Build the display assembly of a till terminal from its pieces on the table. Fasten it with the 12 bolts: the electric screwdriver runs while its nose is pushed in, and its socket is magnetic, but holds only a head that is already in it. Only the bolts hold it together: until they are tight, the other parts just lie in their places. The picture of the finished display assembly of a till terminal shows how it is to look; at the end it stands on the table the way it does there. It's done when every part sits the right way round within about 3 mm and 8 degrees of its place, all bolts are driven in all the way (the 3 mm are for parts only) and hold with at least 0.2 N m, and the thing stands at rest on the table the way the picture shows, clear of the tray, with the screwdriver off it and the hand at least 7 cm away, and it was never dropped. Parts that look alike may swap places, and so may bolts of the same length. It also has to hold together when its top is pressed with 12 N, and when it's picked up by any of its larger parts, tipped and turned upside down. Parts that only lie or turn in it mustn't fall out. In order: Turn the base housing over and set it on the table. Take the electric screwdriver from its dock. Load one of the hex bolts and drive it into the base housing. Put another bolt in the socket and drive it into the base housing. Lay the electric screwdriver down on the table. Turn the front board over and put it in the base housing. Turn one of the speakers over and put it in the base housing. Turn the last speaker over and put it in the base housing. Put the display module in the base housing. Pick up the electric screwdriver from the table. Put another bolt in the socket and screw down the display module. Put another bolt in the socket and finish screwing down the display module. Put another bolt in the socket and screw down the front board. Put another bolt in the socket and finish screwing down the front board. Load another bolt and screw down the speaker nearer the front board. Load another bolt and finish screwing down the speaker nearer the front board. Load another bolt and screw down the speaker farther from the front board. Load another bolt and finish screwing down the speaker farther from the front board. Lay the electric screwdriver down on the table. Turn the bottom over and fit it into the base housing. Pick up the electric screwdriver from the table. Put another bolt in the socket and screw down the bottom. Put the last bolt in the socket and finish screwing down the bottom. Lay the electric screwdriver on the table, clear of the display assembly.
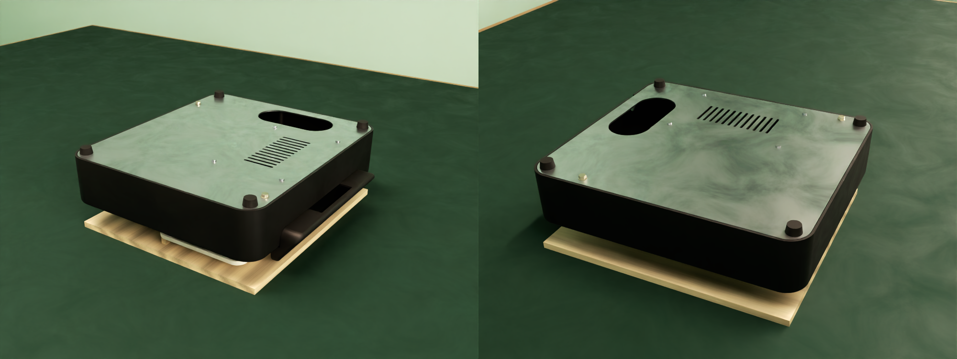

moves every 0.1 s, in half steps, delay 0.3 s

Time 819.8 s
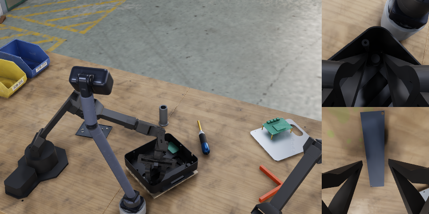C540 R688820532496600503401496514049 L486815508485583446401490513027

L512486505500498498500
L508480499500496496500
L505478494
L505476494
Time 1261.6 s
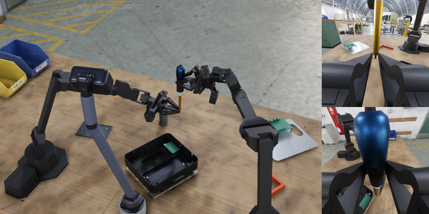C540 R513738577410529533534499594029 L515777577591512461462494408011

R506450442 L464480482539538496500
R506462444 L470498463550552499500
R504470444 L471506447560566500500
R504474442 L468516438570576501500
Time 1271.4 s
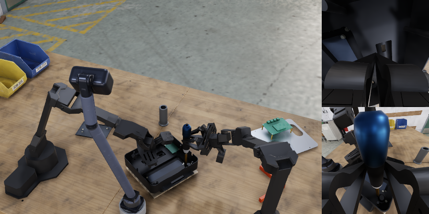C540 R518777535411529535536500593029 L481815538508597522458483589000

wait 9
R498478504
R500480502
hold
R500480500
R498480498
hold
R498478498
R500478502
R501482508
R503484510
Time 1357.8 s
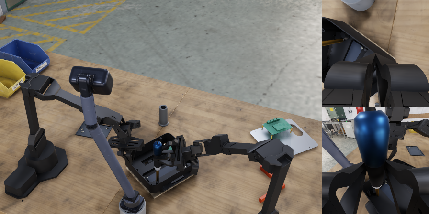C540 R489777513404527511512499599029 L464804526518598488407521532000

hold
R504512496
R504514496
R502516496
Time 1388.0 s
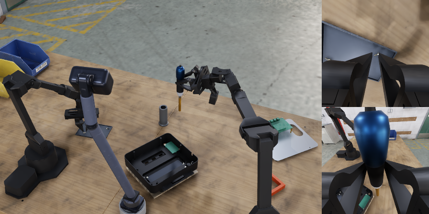C540 R513739577410529533534499594029 L406822595500600497400500493012

L509492511502576496500
L507492509502560496497
L507494509502544496500
L507494509502528496500
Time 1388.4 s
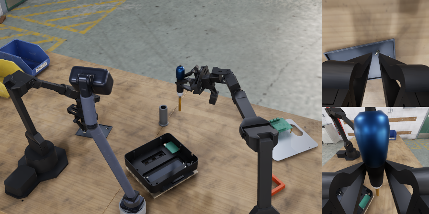C540 R513739577410529533534499594029 L406822595500600497413502550015

L507494509502516498500
hold
hold
L505492509502502498503
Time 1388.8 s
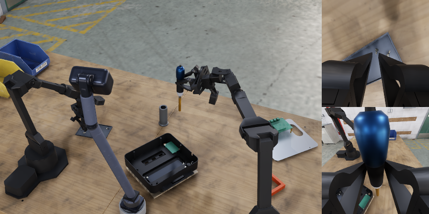C540 R513739577410529533534499594029 L406822596500600497432502573012

hold
L505492509502502498497
hold
L507492509502500498497
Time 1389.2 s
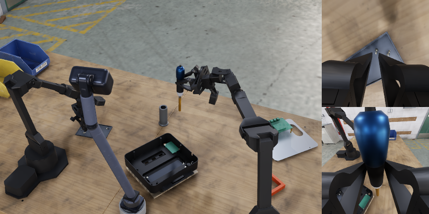C540 R513739577410529533534499594029 L406822596500600497434502575014

hold
hold
hold
hold
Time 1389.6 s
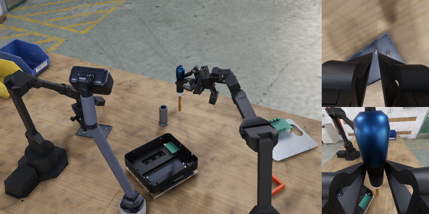C540 R513739577410529533534499594029 L406822596500600497435502576010

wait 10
L505494507
R501464492 L504502504502498498500
R499458486 L500514500502496498500
R499456486 L498520498
L496522498500496500500
R500456484 L498516498
L500512500
L500508502
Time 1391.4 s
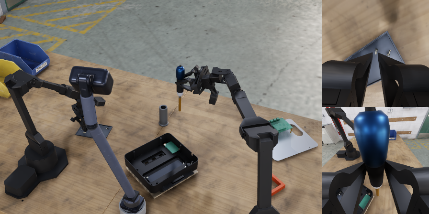C540 R513739577410529533535500594029 L407823596500600497434502575010

hold
hold
hold
hold
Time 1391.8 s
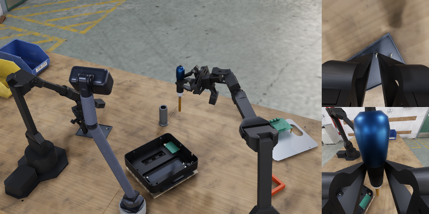C540 R513739577410529533535500594029 L406826595500600497433502574010

hold
hold
hold
hold
hold
L500504502500498500490
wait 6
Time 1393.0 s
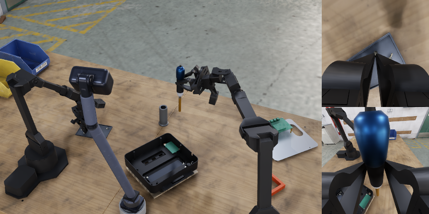C540 R513739577410529533535500594029 L406826595500600497433502574002

hold
hold
hold
hold
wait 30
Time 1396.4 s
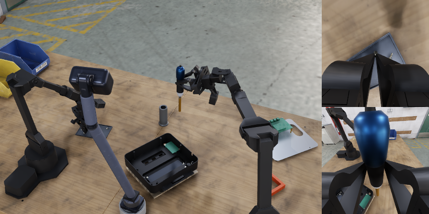C540 R513739577410529533535500594029 L406826595500600497433502574002

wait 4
L500502502
L504482502502498498500
L512456503503498494500
L532442499495490491500
L561438496487478485500
L591444491474462477500
L614446486465450472500
L632450483457444469500
L641452480453440467500
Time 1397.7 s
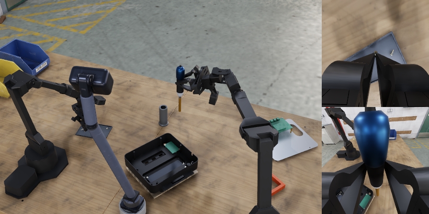C540 R513739577410529533535500594029 L409820594503600493429507570002

L645452481449440469500
L645448481445440470500
L645446483441442472500
L645444483439444472500
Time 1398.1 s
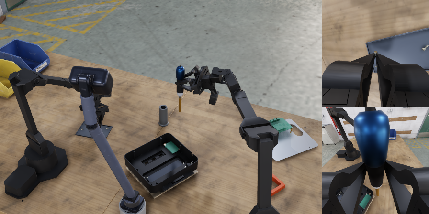C540 R513739577410529533535500594029 L427813591522594475414531542002

L647442483436446473500
L646440485434446475500
L646438485432450477500
L644438485430452479500
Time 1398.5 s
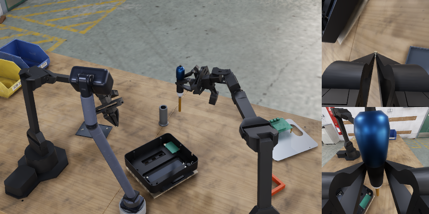C540 R513739577410529533535500594029 L449807587545579458413549498002

L642438486428454479500
L642438486426456478500
L642438488426458480500
L640438488424460480500
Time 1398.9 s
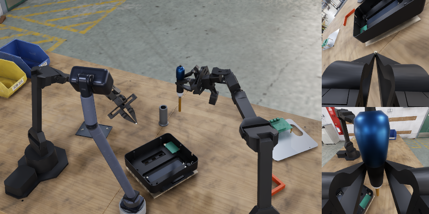C540 R513739577410529533535500594029 L471800584566555449425548454002

L632442489426464480500
L622446490432468481500
L601450494445474484500
L579452496459480488500
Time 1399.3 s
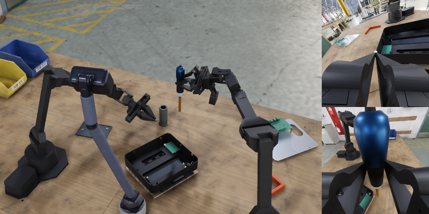C540 R513739577410529533535500594029 L493792581582527450444525421002

L554448500475486487500
L536444500487492487500
L524434500
L518424498
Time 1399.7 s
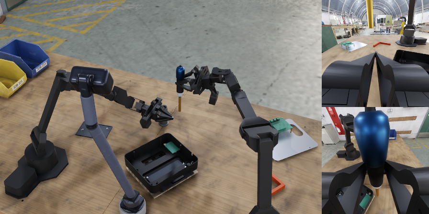C540 R513739577410529533535500594029 L509787578590505457457499410002

L514428497
L508430497
hold
hold
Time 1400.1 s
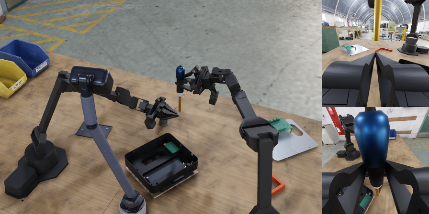C540 R513739577410529533535500594029 L514783578592500460461493408002

hold
hold
hold
hold
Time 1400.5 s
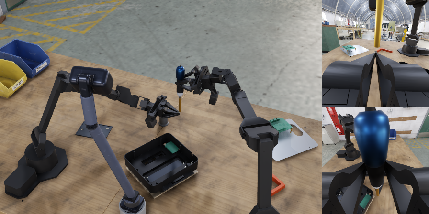C540 R513739577410529533535500594029 L514781578592501461461492408002

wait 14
L500452498
L496452496
L497452492
L497450490
L497448490
L497448492
L499446494
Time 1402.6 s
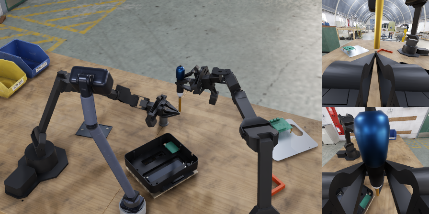C540 R513739577410529533535500594029 L514780578592500461461493408002

L502446496
L504444496
L505442494
L507442495
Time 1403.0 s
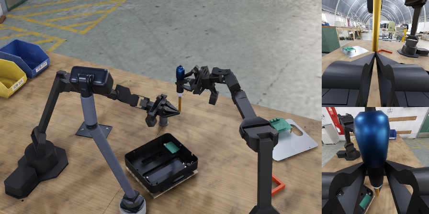C540 R513739577410529533535500594029 L515779577592501461461493408002

L507446495505500490500
L505446492507500493500
L497442490508500497500
L495438491510502501500
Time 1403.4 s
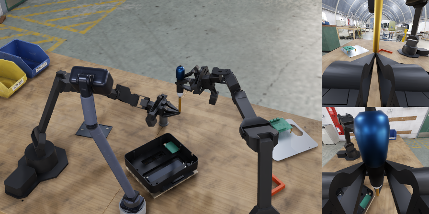C540 R513739577410529533535500594029 L515779577592501461461492408002

L497430494510502501500
L498428498508502499500
hold
hold
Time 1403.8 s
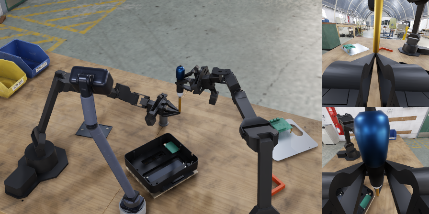C540 R513739577410529533535501594029 L515779577592507461461492408002

L500426500507500487500
hold
hold
hold
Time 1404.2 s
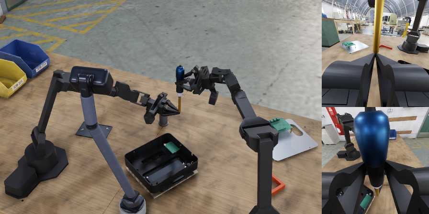C540 R513739576410529533535501594029 L515779576591511460461491408002

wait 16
R503464488
R505474486 L496424500
R507486487 L494416495
R509498489 L493406491
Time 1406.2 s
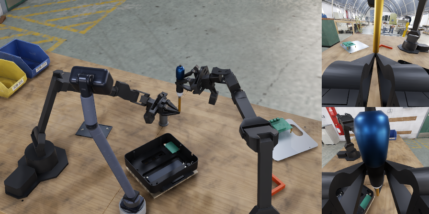C540 R513738576410529533535500594029 L515778577591512460461492408002

R509502491
R509504495 L495410491
R504496498 L497412494
R498484502 L500414496
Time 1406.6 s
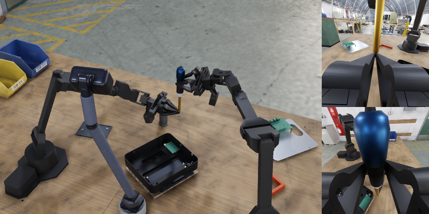C540 R513739575409526533534498594029 L514778577591513460461492408001

R496476502 L498426496
R494472501 L495440493
R494472501 L495446493
R494472499 L494448495
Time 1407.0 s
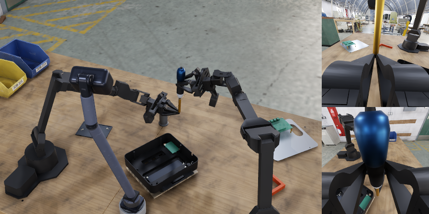C540 R514739575410526534534499594029 L514778576591513460461492408002

L496446496
hold
R498472498
hold
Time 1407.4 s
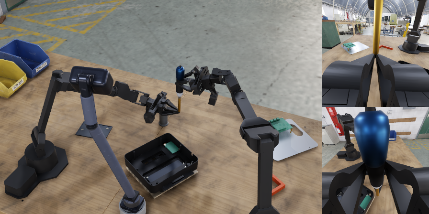C540 R513738576410528534535500594029 L514778576591510461461493408002

hold
hold
hold
hold
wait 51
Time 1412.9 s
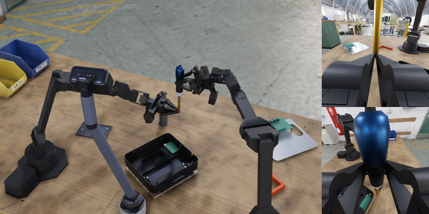C540 R513738576410528533535499594029 L514777577592510461461494408002

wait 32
L499452494503502490515
R500474496 L499454494503502490509
R500472496506500505500
R498472496 L500454498
R497464488 L490458501
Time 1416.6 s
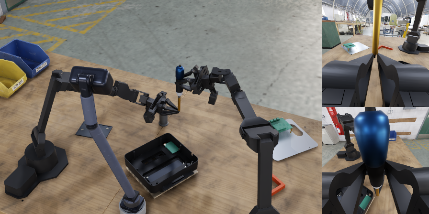C540 R513738576410528533534498594029 L514777576591510461461494408011

R491448467508496505500 L473466507505500492500
R485444448510494505500 L456474501506506499500
R479444433510492505500 L443480484511516507500
R476446423512490505500 L438484457516532520500
R476456421511490507500 L435488425525546529500
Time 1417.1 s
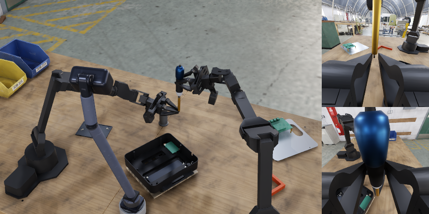C540 R512738576410528533534499594029 L513777576591510460461494408011

R474468421509490507500 L429496404534556538500
R472474419509490507500 L424500396542560540500
R467478412507490507500 L421502391550560541500
R464480404508488505500 L416508395556554542500
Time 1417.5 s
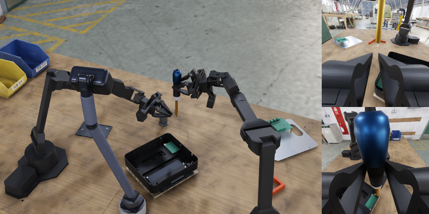C540 R509738568408528529530499595029 L504780572583523449450493414011

R460484395508486505500 L414512399560546538489
R461486391507484507500 L410516400565540535500
R459490387507484507500 L409520404570532527500
R456492381505484507500 L411524406572526519500
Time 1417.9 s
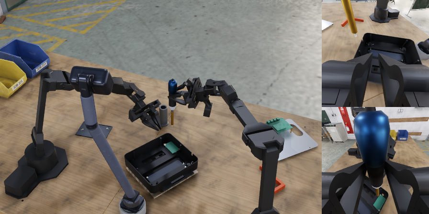C540 R504742556407528523524499597029 L491787555553555436427492432011

R450494376505484507500 L420520415573522512500
R449498374505482507500 L429516426568518503500
R449500374505482507500 L444514442558514500500
R452502377505482507500 L460516458544510499500
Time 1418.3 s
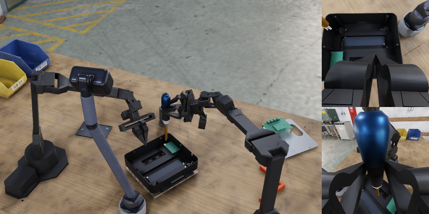C540 R497747540405528515515499599029 L476793539527584453416496445000

R457506387505484507500 L477522473530508499500
R464516404503488506500 L489528487
R473532433501492506500 L496528496
R482552464500498504500 L500524500
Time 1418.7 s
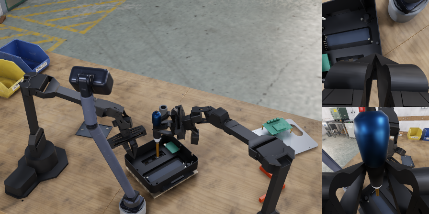C540 R488752521404528504504499600029 L466799528519596482412509453000

R489556487
R492554499
R494538501
R494522499
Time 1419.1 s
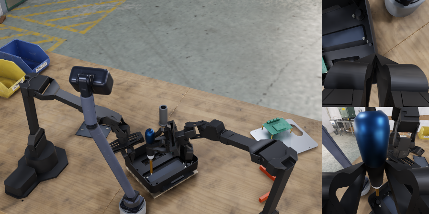C540 R483760509404528498497498600029 L464804526519597488411512456000

R494510497
hold
hold
hold
